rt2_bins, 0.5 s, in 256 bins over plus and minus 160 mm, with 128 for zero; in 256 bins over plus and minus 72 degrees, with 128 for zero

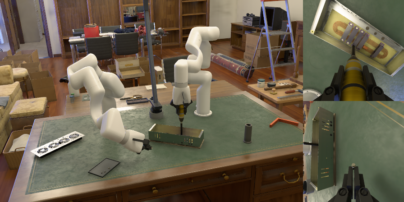R 518 -184 71, -20 77 -61, 54 -43 -72, 2. L 364 63 184, 1 -1 -100, -7 -100 1, 32. Camera 1867 -446 856, -91 20 -36, 24 97 -5

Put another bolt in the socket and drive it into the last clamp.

0 126 166 128 157 69 159 255 128 128 128 128 128 128 255
